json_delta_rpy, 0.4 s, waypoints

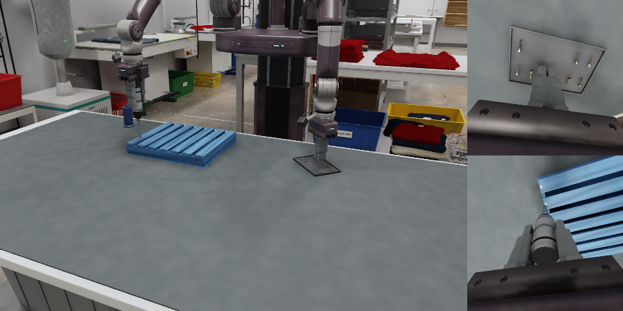R 568 -291 201, 0 -1 -100, -100 9 0, 33. L 423 308 40, 0 0 -100, -71 -71 0, 2. Base. Camera 1628 515 532, -85 -36 -38, -39 92 0

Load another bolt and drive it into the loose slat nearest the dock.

{"right": {"position": {"x": -2.8, "y": 5.6, "z": 17.4}, "rotation": {"roll": 0.0, "pitch": 0.1, "yaw": 0.5}, "grip": 0.00}, "left": {"position": {"x": 4.0, "y": -21.0, "z": 6.4}, "rotation": {"roll": 4.2, "pitch": -7.3, "yaw": -15.7}, "grip": 0.00}}
